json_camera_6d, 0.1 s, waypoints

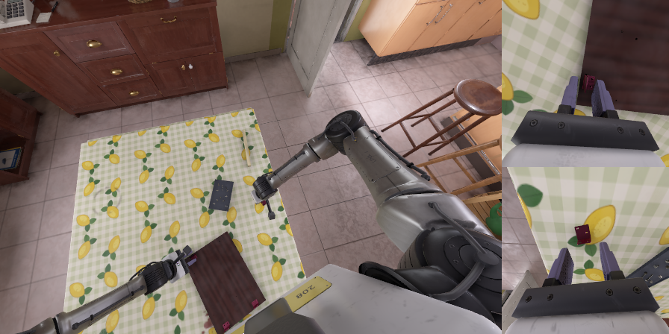R 53 139 835, 0 36 93, -88 44 -17, 45. L -259 385 754, 38 9 92, 54 78 -30, 26. Base. Camera 873, 0 -36 -93
{"right": {"position": [0.053, 0.139, 0.835], "rotation": [0.470, 0.825, -0.313, -0.883, 0.438, -0.170], "gripper": 0.045}, "left": {"position": [-0.259, 0.385, 0.754], "rotation": [0.749, -0.615, -0.248, 0.543, 0.784, -0.301], "gripper": 0.026}, "base": [0.000, 0.000, 0.000]}

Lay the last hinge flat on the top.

{"right": {"position": [0.053, 0.144, 0.846], "rotation": [0.464, 0.828, -0.315, -0.886, 0.432, -0.169], "gripper": 0.034}, "left": {"position": [-0.259, 0.385, 0.754], "rotation": [0.749, -0.615, -0.248, 0.543, 0.784, -0.301], "gripper": 0.026}, "base": [0.000, 0.000, 0.000]}
